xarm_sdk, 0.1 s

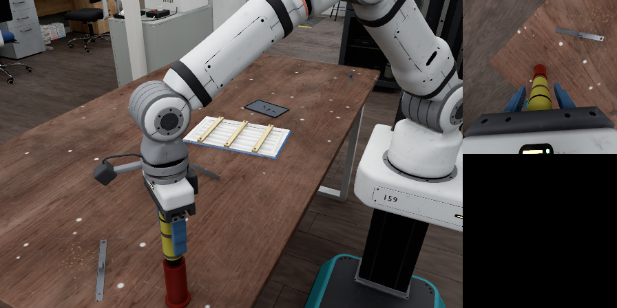R 576 -354 161, 0 0 -100, -58 -81 0, 58. Base. Camera 968 -45 603, -77 -39 -51, -45 89 0
arm.set_servo_cartesian([576.0, -354.3, 160.6, -179.9, 0.0, -35.7])
arm.set_gripper_position(451)
base.move(0.0, 0.0, 0.0)

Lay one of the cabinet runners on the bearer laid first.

arm.set_servo_cartesian([576.4, -355.6, 184.0, -179.9, -0.1, -35.7])
